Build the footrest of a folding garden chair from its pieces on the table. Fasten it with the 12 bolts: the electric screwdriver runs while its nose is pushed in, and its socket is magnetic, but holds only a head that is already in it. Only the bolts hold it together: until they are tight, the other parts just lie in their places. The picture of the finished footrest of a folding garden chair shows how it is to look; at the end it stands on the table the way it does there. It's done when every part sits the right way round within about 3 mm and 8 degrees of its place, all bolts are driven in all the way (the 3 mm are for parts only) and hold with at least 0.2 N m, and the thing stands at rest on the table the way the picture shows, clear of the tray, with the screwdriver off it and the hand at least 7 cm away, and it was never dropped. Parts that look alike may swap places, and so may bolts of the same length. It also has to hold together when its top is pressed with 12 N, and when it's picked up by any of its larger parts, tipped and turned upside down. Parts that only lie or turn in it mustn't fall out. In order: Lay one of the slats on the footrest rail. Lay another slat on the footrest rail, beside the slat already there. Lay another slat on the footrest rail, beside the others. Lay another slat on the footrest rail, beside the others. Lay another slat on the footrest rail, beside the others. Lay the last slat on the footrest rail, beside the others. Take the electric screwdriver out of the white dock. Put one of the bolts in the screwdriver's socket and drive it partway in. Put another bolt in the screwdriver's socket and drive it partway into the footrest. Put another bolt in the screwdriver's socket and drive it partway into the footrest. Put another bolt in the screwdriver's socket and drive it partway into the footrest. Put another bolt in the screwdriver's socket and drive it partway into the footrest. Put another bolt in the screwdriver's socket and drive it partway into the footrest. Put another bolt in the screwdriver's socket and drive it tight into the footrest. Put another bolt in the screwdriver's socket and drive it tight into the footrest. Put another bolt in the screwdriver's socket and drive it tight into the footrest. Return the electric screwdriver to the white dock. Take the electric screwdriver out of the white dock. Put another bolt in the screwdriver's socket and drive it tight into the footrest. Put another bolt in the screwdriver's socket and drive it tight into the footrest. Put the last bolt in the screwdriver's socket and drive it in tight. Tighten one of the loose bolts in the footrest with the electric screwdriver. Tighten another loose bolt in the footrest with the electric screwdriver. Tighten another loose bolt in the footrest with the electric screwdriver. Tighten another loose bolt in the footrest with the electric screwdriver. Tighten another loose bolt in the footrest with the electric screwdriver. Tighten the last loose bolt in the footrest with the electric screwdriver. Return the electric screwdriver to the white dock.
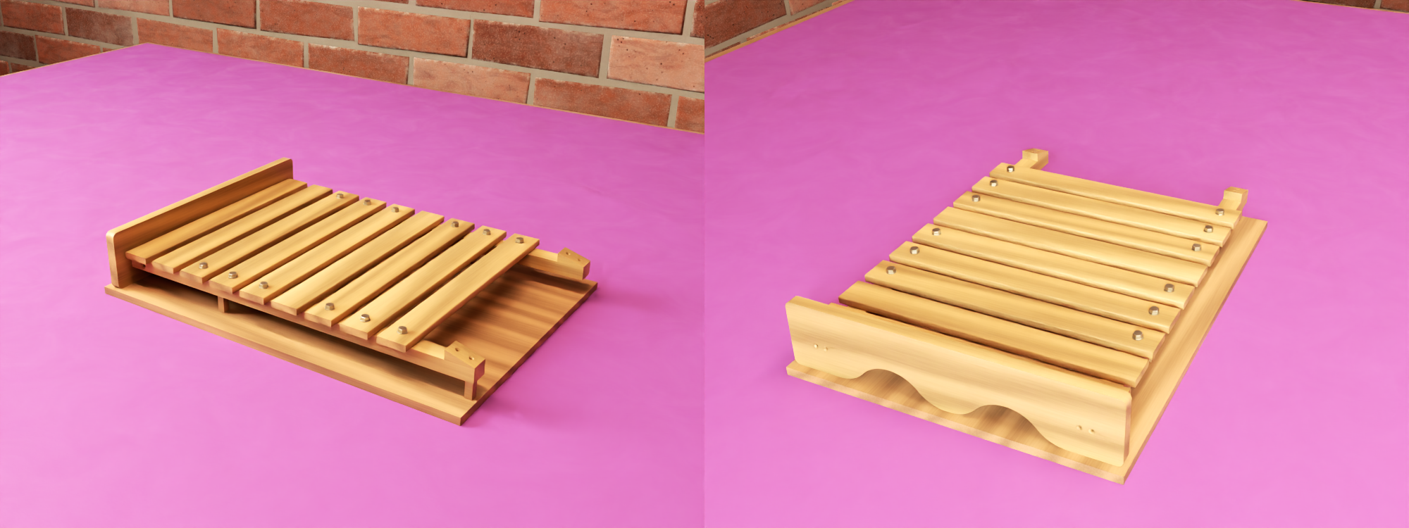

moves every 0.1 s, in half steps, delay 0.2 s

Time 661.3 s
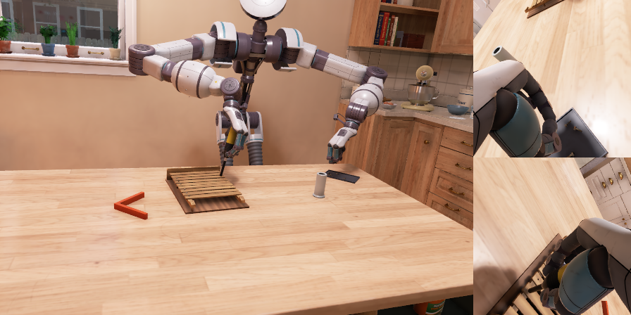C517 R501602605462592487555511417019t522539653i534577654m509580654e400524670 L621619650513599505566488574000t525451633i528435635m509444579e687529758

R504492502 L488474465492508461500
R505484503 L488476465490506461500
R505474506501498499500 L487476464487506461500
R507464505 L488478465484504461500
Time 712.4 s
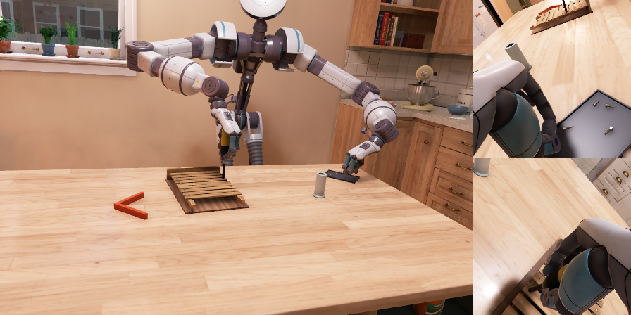C517 R497601594486599507559514420019t522539653i533577654m509580654e396520673 L635628639481598507576510564000t524450633i528435635m509446588e679551756

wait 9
Rt501522493
hold
Rt501523492
hold
Rm499486494
hold
hold
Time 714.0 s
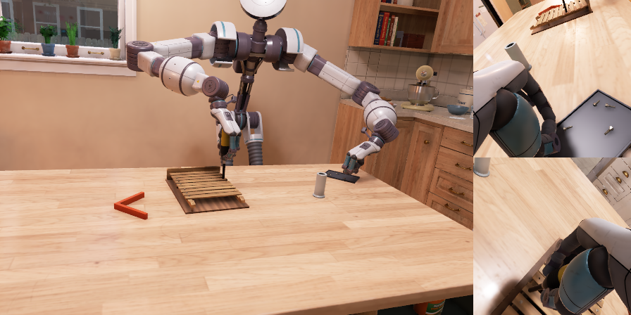C517 R497601594486599507559514420019t521539653i533577654m509580654e396520673 L635628639481598507576510564000t524450633i528435635m509446588e679551756

L499500501500502500500
L496504504500508500500t500501500i499498500m500500501
L492508509500514500500t500504500i499494501m500500503
L488514513500518500500t500506501i499492501
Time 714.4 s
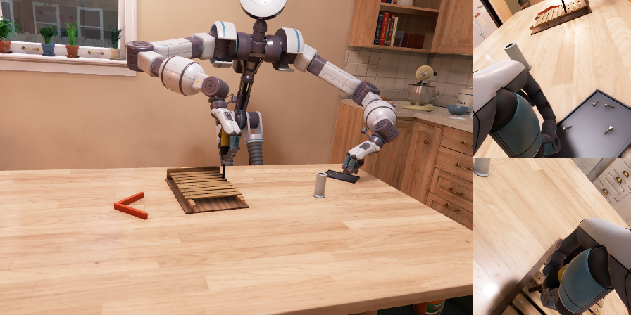C517 R497601594486599507559514420019t521539653i533577654m509580654e396520673 L634628639481598507577510563000t524450633i528435635m509446588e679551756

L488516516500522500500t500505500m499500503
Rt502523492 L486516515500522500500m499500503
L491512511500518500500i500498500
L494506508i500499500
